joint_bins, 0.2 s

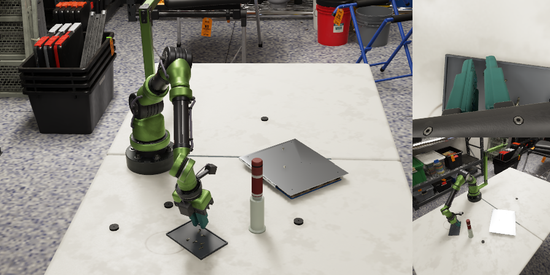R joints 49 42 -24 95 11 75 5, 208 -364 30, 13 28 -95, 91 -42 0, 14. Camera 422 -1718 1019, -12 87 -47, 99 11 -4

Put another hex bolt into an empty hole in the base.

128 130 128 127 129 127 128 38
